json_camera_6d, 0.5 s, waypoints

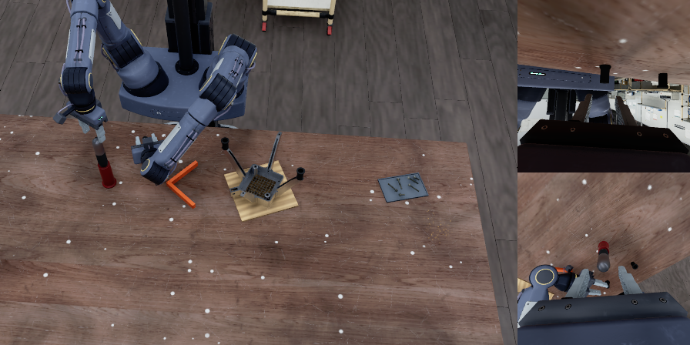R -498 -118 1810, -2 59 81, -83 -46 32, 54. L -384 -114 2037, -28 -49 82, -96 20 -21, 42. Base. Camera 1661, 2 -59 -81
{"right": {"position": [-0.498, -0.118, 1.810], "rotation": [-0.557, 0.666, -0.496, -0.830, -0.460, 0.315], "gripper": 0.054}, "left": {"position": [-0.384, -0.114, 2.037], "rotation": [0.062, 0.848, 0.526, -0.957, 0.200, -0.210], "gripper": 0.042}, "base": [0.000, 0.000, 0.000]}

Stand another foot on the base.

{"right": {"position": [-0.498, -0.118, 1.810], "rotation": [-0.557, 0.666, -0.496, -0.831, -0.459, 0.315], "gripper": 0.054}, "left": {"position": [-0.390, -0.106, 2.068], "rotation": [0.081, 0.836, 0.543, -0.959, 0.213, -0.184], "gripper": 0.042}, "base": [0.000, -0.001, 0.000]}
